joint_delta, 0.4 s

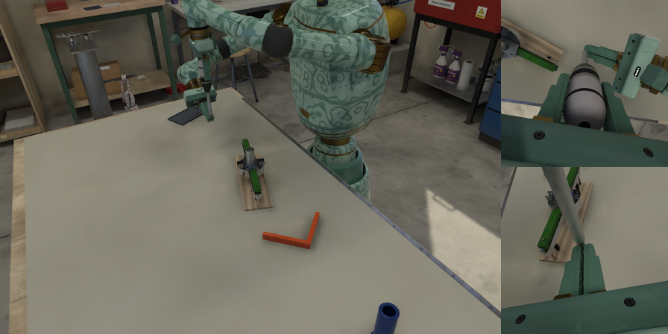R joints 69 41 -66 95 -82 60 -74, 524 -51 145, 1 87 -49, 100 -1 0, 2. L joints 116 -1 -84 64 -123 127 19, 525 -38 310, -2 0 -100, -5 -100 0, 36. Torso joints 255. Base. Camera 908 1126 779, -34 -75 -57, -90 44 -5

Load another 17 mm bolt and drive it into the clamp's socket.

R503500501501500502503498 L502500500500501501500465 B500500500
